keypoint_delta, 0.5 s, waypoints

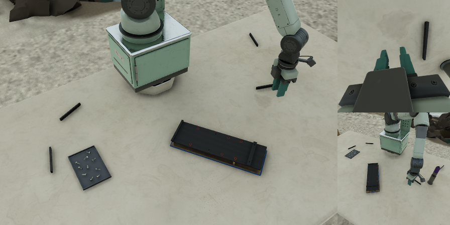R 414 843 929, -1 100 0, -25 0 97, 28. Camera 898, -1 72 69, 100 1 0

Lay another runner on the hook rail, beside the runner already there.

R488515571500500501500500500
